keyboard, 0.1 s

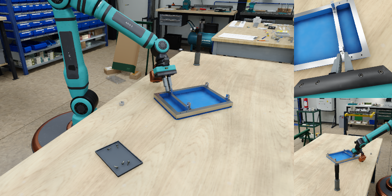R 116 477 1069, 21 84 -50, -92 -1 -39, 10. Base. Camera 518, 0 44 90, 100 0 0

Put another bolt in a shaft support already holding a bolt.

> r6
